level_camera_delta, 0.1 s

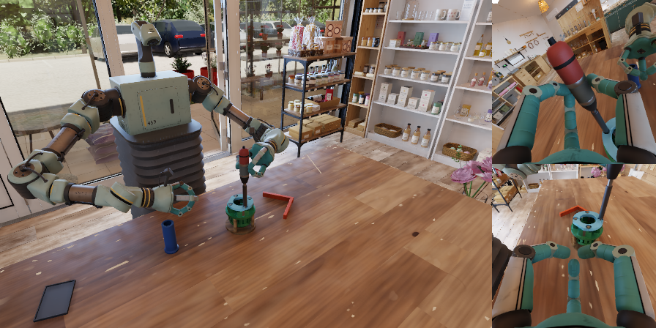R -176 555 826, 80 35 48, 29 48 -83, 14, tips 0 -15 133, 13 8 133, -13 7 132. L 0 442 831, -48 3 -88, -88 -3 48, 20, tips 0 30 147, 6 -11 139, -4 -11 139. Base. Camera 1460, 0 46 89, 100 1 0

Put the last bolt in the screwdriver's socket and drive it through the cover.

R457493484496504520500t500501500i500499500m500500500 L499503500500500500485t501472487i487519486m507511494 B500500500
